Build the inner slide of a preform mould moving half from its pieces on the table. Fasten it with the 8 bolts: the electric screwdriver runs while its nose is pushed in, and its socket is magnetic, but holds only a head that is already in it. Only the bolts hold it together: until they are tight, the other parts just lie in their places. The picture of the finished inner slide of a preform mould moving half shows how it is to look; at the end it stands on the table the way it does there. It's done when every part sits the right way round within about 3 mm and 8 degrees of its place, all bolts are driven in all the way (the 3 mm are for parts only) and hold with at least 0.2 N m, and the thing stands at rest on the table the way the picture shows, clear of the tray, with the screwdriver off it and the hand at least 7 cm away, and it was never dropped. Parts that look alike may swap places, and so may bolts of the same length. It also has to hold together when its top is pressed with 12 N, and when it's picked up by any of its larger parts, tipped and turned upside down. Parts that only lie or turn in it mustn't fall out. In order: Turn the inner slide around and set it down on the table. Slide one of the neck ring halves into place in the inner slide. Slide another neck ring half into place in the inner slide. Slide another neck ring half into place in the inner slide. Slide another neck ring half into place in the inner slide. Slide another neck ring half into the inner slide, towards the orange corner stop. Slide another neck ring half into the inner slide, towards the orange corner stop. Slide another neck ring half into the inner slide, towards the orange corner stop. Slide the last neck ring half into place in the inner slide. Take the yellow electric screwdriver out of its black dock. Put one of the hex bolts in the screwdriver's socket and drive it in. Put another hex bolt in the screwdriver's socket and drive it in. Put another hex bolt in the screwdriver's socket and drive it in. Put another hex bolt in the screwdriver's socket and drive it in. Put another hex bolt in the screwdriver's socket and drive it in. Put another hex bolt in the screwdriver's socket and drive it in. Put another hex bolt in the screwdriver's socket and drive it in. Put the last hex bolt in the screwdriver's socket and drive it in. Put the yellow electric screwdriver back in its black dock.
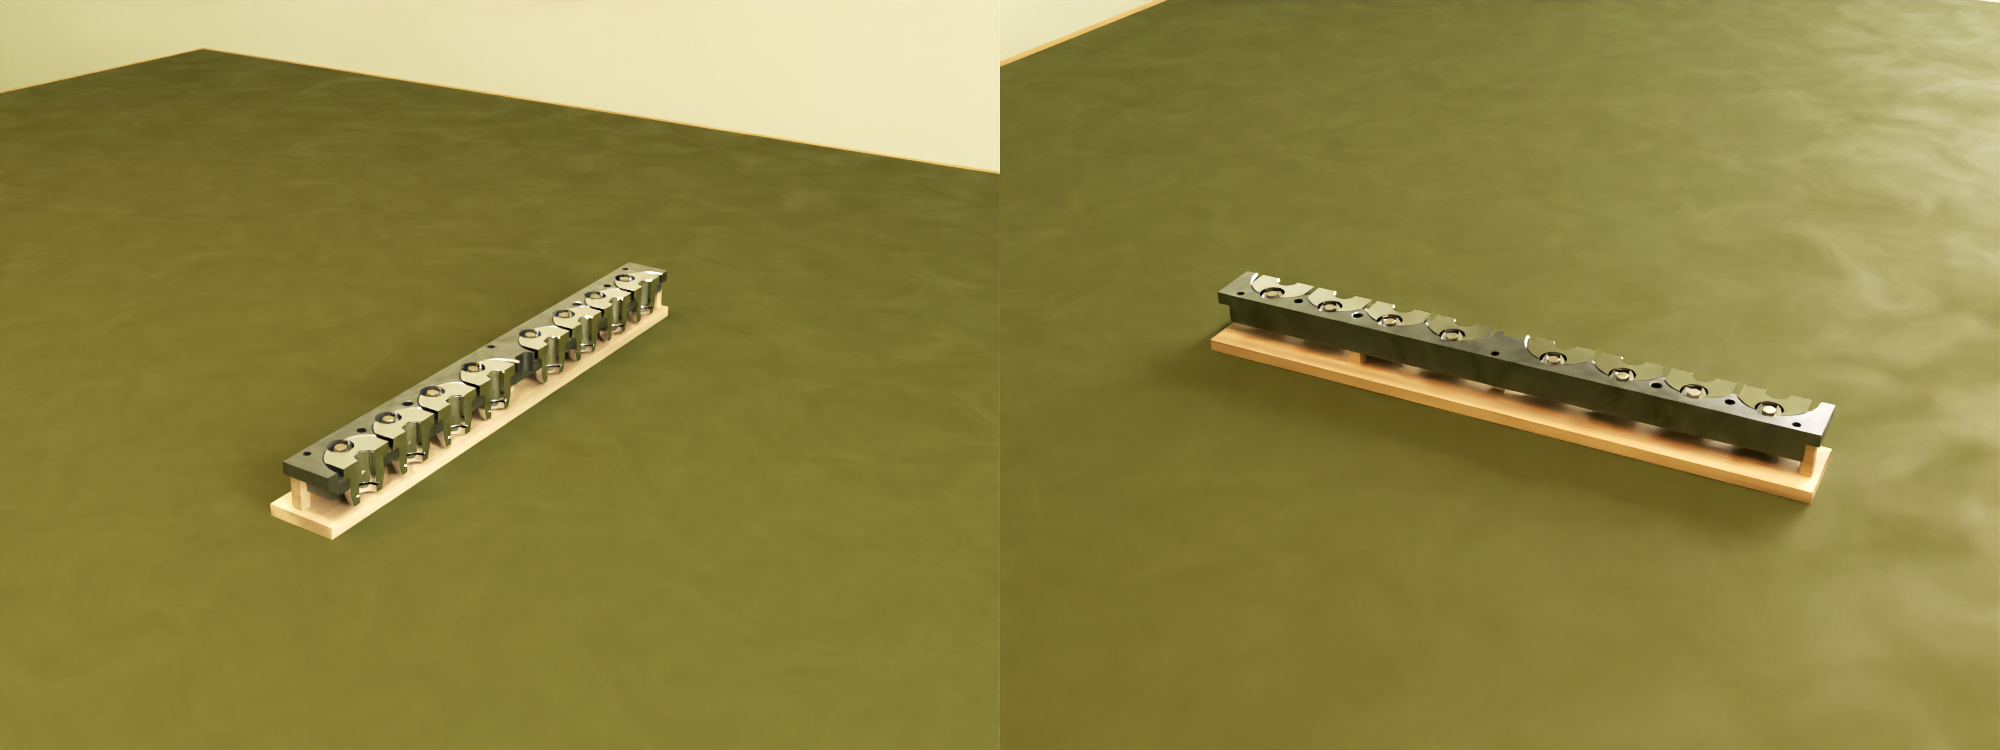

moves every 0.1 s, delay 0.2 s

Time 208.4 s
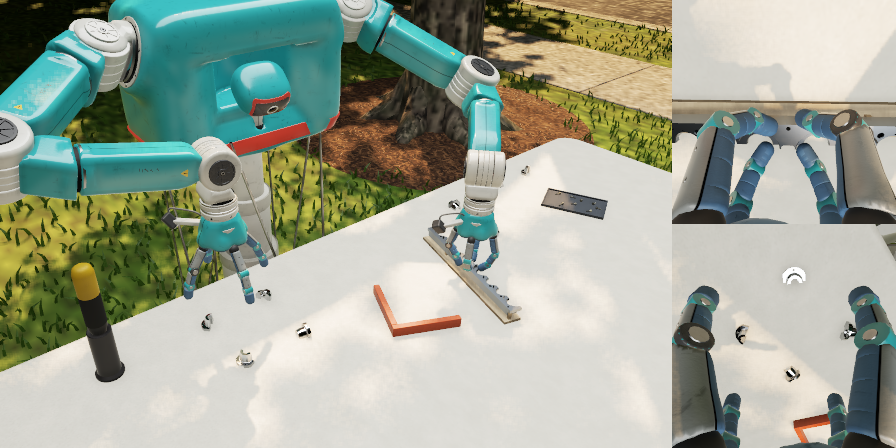C532 R454651451501600500579500562126t500427623i572500623m500572623r428500623e390582422 L570675494500600498408501540029t500522624i516500618m500479623r475500624e577604565

Lm500503500r503500499
L501509505502500500500m500501500
Lm500501499
Lt500492497i500500502m500512495r513500495
L501508505t500483492i488500496m500525486r526500487
L501504505t500476487i477500488m500535476r537500477
L500498505t500479488i479500488
L500490505502499500500t500485492i491500495m500528482r532500481
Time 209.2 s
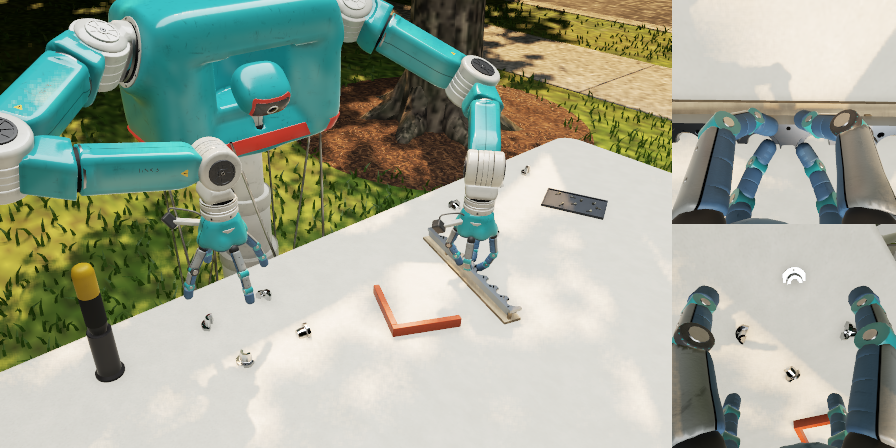C532 R454651451501600500579500562126t500427623i572500623m500572623r428500623e390582422 L570675494500600498408501540025t500519622i512500617m500481624r475500624e577604565

L500483504501498500500t500486492i500500501
L498479502500492500500i503500504m500526482r527500483
L496483503500484500500i502500503m500527480r528500482
L499499501500500500500t500490495i499500503m500521485r522500486
L501505500t500490495m500520485r522500486
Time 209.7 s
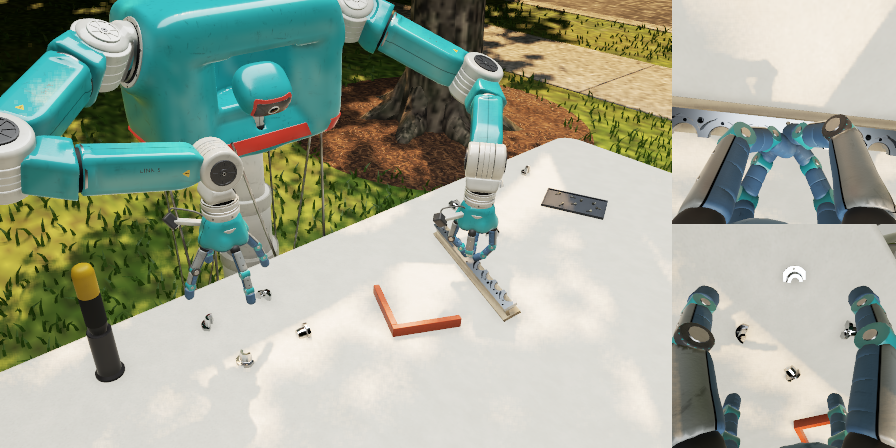C532 R454651451501600500579500562126t500427623i572500623m500572623r428500623e390582422 L570669495500600500405500531000t500507616i495500607m500496617r491500618e578601566

Lt500490494i500500504m500520484r522500485
Lt500489493i499500503m500522483r523500483
Lt500488492r524500482
Lt500488493
Lt500488492i499500502m500522481
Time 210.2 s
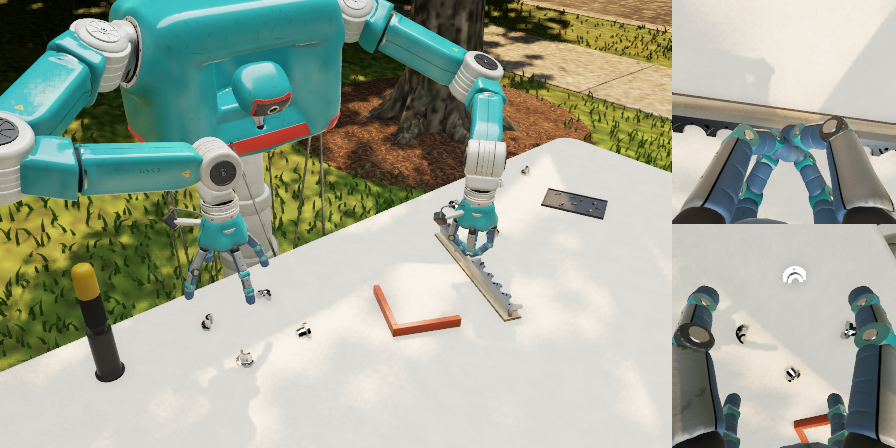C532 R454651450501600500579500562126t500427623i572500623m500572623r428500623e390582422 L570670495500600500406500534000t500506618i493500607m500498618r491500619e578601566

L500495501t500490494i501500504m500519485r522500485
L500488501t500499499i511500510m500506495r510500494
L499481501t500512504i525500515m500486503r492500502
L499478500t500524505i535500515m500473504r478500503
L499480500t500515504i528500514m500482504r487500502
L499485501t500516502i524500506m500481502r483500502
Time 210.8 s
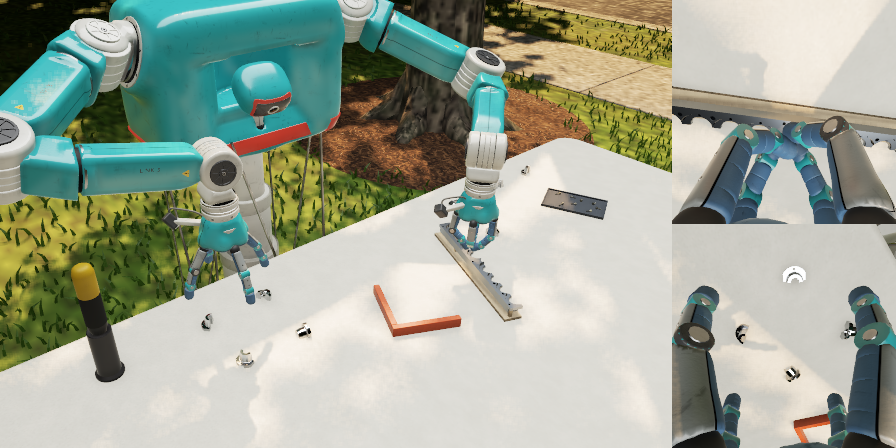C532 R454651450501600500579500562126t500427623i572500623m500572623r428500623e390582422 L570664495500600500406500534015t500516621i507500617m500487621r486500621e579598566

L499491501t500516501i521500502m500481501r483500501
Lt500520500i522500500m500479500r480500500
Li517500500m500484500r484500500
hold
Li504500500
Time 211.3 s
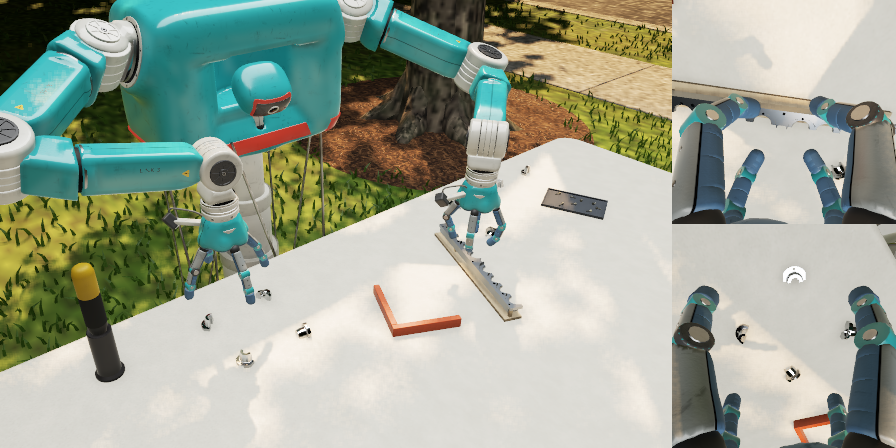C532 R454651450501600500579500562126t500427623i572500623m500572623r428500623e390582422 L569660496500600500406500534069t500542623i541500623m500460623r460500623e580597566

hold
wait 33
L502500501500502500500
L506504503500505500500
L509507504500508500500
L510508505500509500500
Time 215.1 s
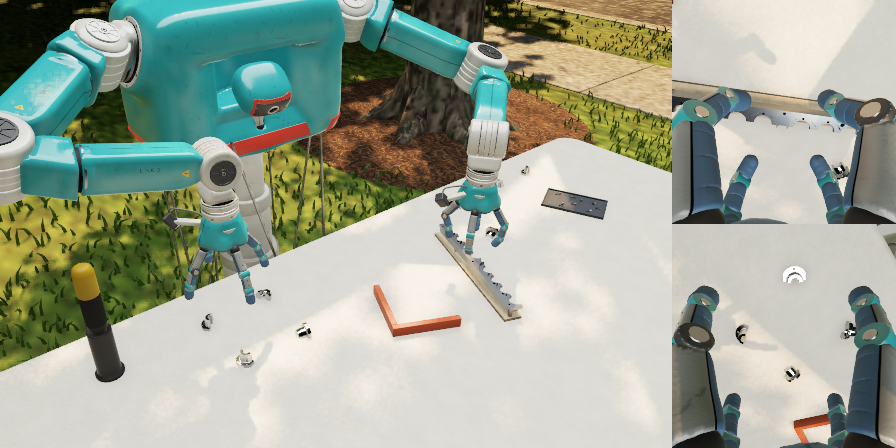C532 R454651450501600500579500562126t500427623i572500623m500572623r428500623e390582422 L570661496500600500407500536076t500545623i544500623m500456623r456500623e580597567

L508506505500507500500
L506504504499505500500
L503502502499503500500
L501500501
hold
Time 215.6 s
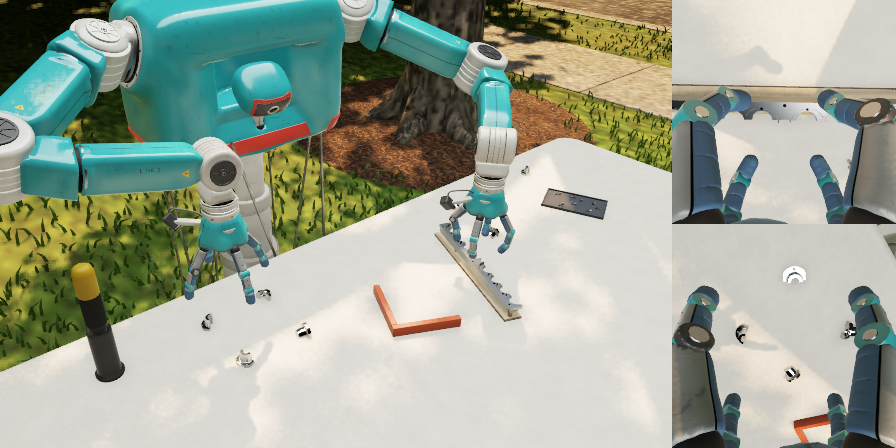C532 R454651450501600500579500562126t500427623i572500623m500572623r428500623e390582422 L575665498500600500412500548076t500545623i544500623m500456623r456500623e580597569

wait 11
Lt500499500i499500500m500501500r501500500
L500502501t500497500i496500500m500504500r505500500
L500509501t500488498i483500497m500517497r517500497
L499515501t500481496i473500493m500527493r527500493
L499516501501500499500t500473492i464500486m500536486r536500486
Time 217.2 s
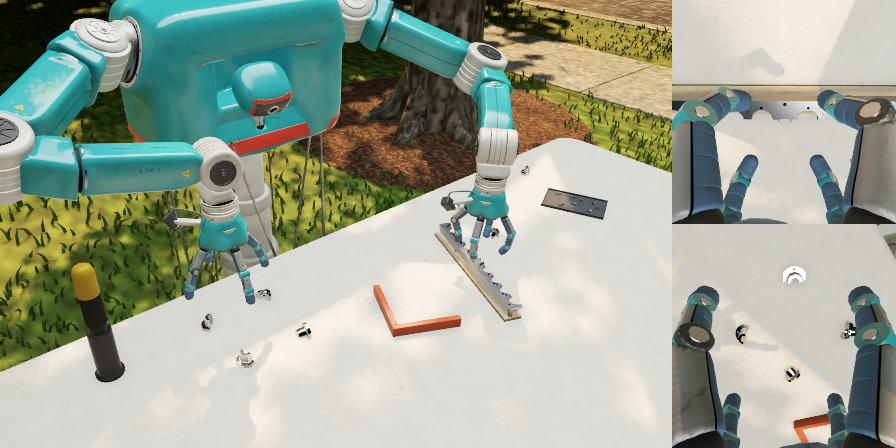C532 R454651450501600500579500562126t500427623i572500623m500572623r428500623e390582422 L575666498500600500412500548073t500544623i543500623m500457623r458500623e580598568

L499515501t500483496i479500493m500521493r521500493
L499514501500500500500t500506503i512500505m500488505r488500505
L500512501t500515506i523500509m500477509r477500509
L500509500t500515505i522500508
L498510501t500516506i516500505
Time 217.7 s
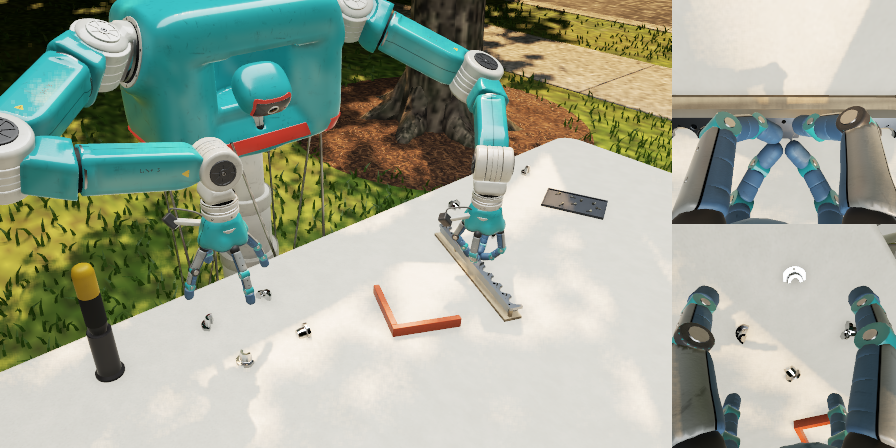C532 R454651451501600500579500562126t500427623i572500623m500572623r428500623e390582422 L575675498500600500412500548032t500522618i520500619m500476620r476500621e578602567

L498511501t500514506i513500505m500499501r499500501
Lt500505505i504500505m500504501r504500501
Lt500503504i503500504
Lt500502504i502500504m500505500r505500500
L497512502t500501503i501500503m500506500r506500500
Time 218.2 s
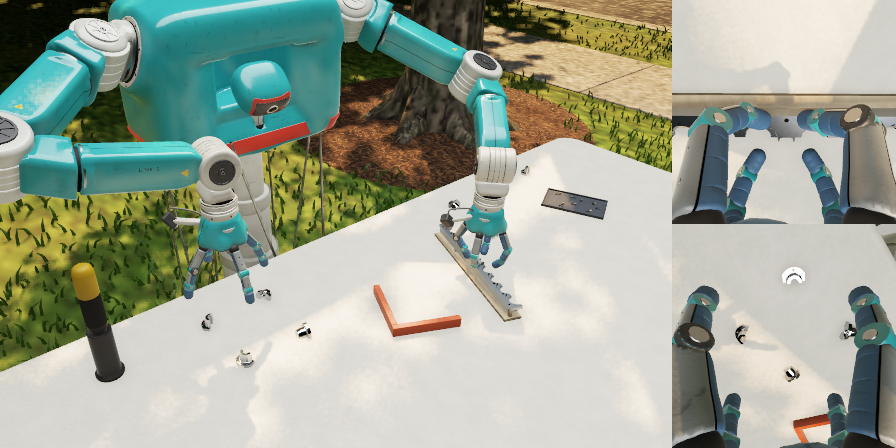C532 R454651451501600499579500562126t500427623i572500623m500572623r428500623e390582422 L575674497500600500412500548042t500524620i523500620m500468623r468500623e578602567

Lt500501503i501500503m500506500r506500500
Lt500501503i500500503m500505500r506500500
Lt500506503m500506500r506500500
Li500500503m500506500r506500500
Li499500502m500506500r506500500
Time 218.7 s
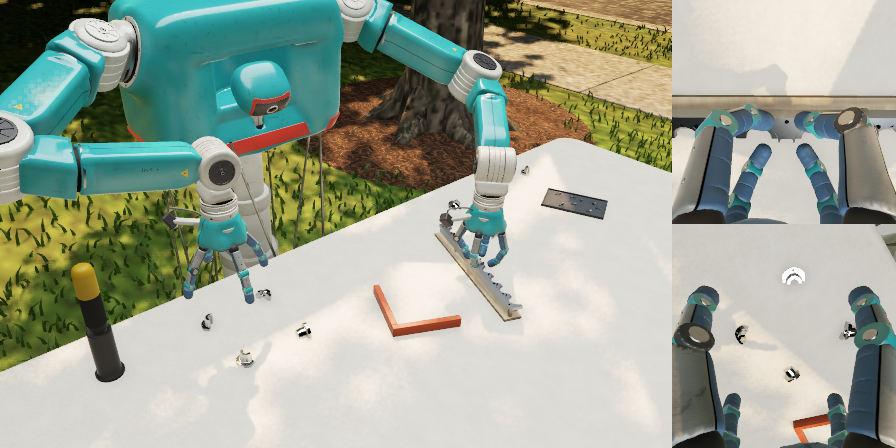C532 R454651451501600499579500562126t500427623i572500623m500572623r428500623e390582422 L575674497499600499412500548032t500521621i520500621m500476623r476500624e578602567

Lm500506499r506500499
Li499500502m500506499r504500499
Lm500505500r501500499
Lm500505500
Lm500504500
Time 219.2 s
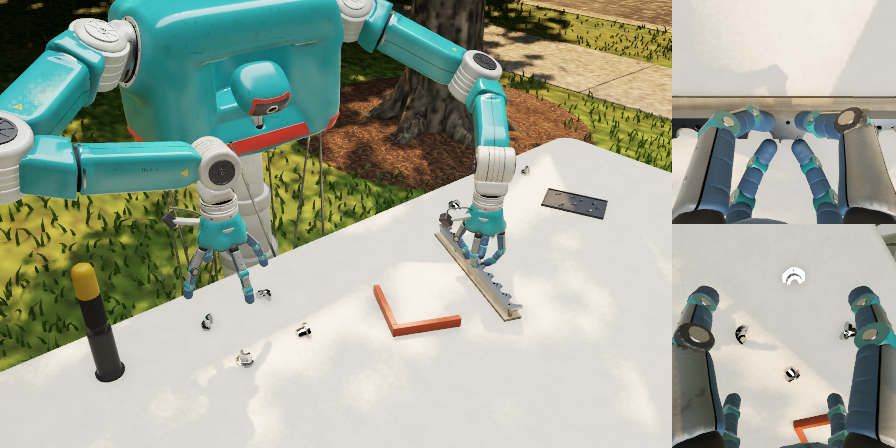C532 R454651451501600499579500562126t500427623i572500623m500572623r428500623e390582422 L575674497500600499412500548024t500521621i519500621m500484623r481500624e578602567

Li499500502m500505500
Lm500505500
Li504500502m500505500
Lt500502502i500500501m500505498r505500499
Lt500499501i495500499m500509495r510500496
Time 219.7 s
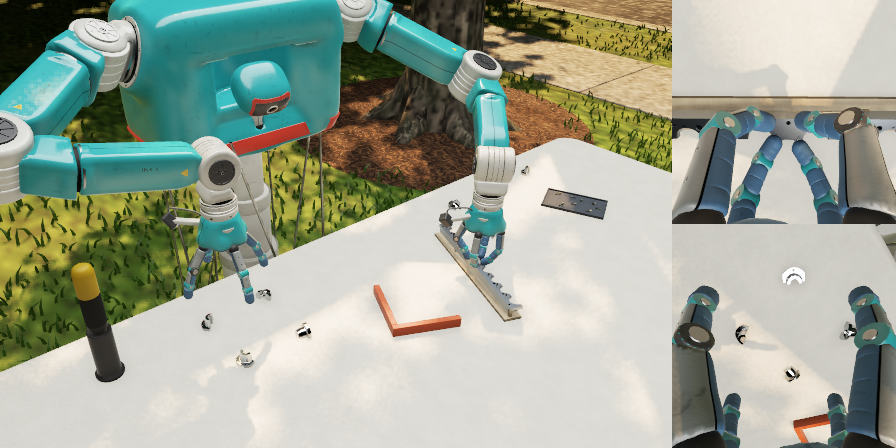C532 R454651451501600499579500562126t500427623i572500623m500572623r428500623e390582422 L575674497500600499412500548019t500521621i518500621m500489624r480500623e578602567

Lt500498500i494500498m500511493r511500495
Lt500497500i492500498m500512493r512500495
Lt500496499i493500497m500514492r513500494
Lt500495499i495500497m500515491r514500493
L500509504i495500498m500516491r516500493
L499503504t500496499i496500498m500517490r517500492
